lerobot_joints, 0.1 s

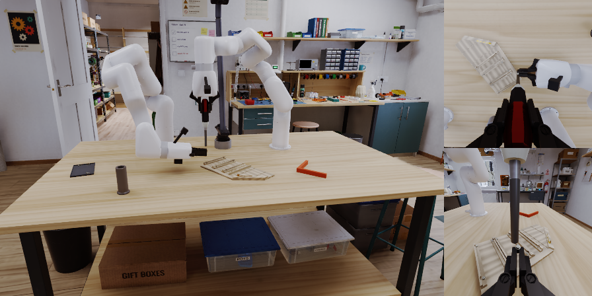R joints 122 -30 -137 148 65 68 -164, 365 -164 855, 0 99 -11, 100 0 0, 3. L joints -73 -34 110 82 31 86 38, 363 -144 1057, 0 1 -100, 0 -100 -1, 28. Camera 1562 -283 1245, -94 17 -30, 17 98 0
{"right_j1.pos": 121.7, "right_j2.pos": -30.5, "right_j3.pos": -137.0, "right_j4.pos": 148.1, "right_j5.pos": 65.0, "right_j6.pos": 68.2, "right_j7.pos": -164.3, "right_grip.pos": 3, "left_j1.pos": -72.7, "left_j2.pos": -33.8, "left_j3.pos": 109.6, "left_j4.pos": 82.2, "left_j5.pos": 31.2, "left_j6.pos": 85.9, "left_j7.pos": 38.1, "left_grip.pos": 32}

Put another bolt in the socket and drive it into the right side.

{"right_j1.pos": 121.7, "right_j2.pos": -30.4, "right_j3.pos": -137.0, "right_j4.pos": 148.1, "right_j5.pos": 65.0, "right_j6.pos": 68.3, "right_j7.pos": -164.2, "right_grip.pos": 4, "left_j1.pos": -72.8, "left_j2.pos": -33.8, "left_j3.pos": 109.6, "left_j4.pos": 82.1, "left_j5.pos": 31.2, "left_j6.pos": 85.9, "left_j7.pos": 38.0, "left_grip.pos": 0}
